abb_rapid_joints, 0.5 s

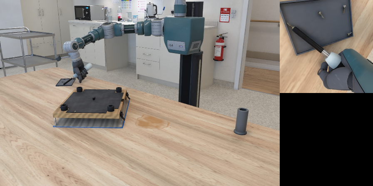R joints 86 54 -100 64 -77 91 -75, 549 -344 16, -14 69 -71, -25 -72 -65, 0, tips 35 64 103, 20 38 67, 5 37 67, -9 33 63, -22 32 59. Torso joints 577. Base. Camera 1442 988 472, -68 -66 -32, -69 72 -1
MoveAbsJ [86.1,54.5,-100.0,64.2,-77.4,91.0,-75.5], vmax, fine, tool0;
g_MoveTo 0.0;
Set_thumb [34.8,64.2,102.6];
Set_index [20.1,38.2,66.9];
Set_middle [5.1,36.7,67.1];
Set_ring [-9.0,33.0,62.6];
Set_little [-22.1,31.8,59.4];
Set_torso [577.2];
Set_base [0.0,0.0,0.0];

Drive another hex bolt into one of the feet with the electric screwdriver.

MoveAbsJ [85.6,52.2,-99.2,60.9,-75.9,90.8,-69.1], vmax, fine, tool0;
Set_thumb [34.3,64.7,102.5];
Set_index [20.3,46.2,56.9];
Set_middle [5.4,44.6,60.9];
Set_ring [-9.7,41.9,54.6];
Set_little [-21.2,39.8,48.3];
Set_base [-0.1,0.0,0.0];
